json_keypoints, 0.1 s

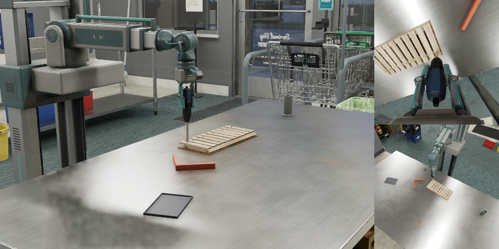R 563 103 174, 0 1 -100, -39 -92 -1, 30. Base. Camera 1687 -1411 578, -58 78 -25, 81 59 -1
{"arm": {"points": [563.1, 101.8, 294.0, 572.8, 126.4, 174.3, 553.1, 80.3, 173.7]}, "base": [0.0, 0.0, 0.000]}

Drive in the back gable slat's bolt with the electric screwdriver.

{"arm": {"points": [563.2, 102.7, 289.1, 571.3, 122.8, 169.4, 555.5, 85.7, 168.9]}}
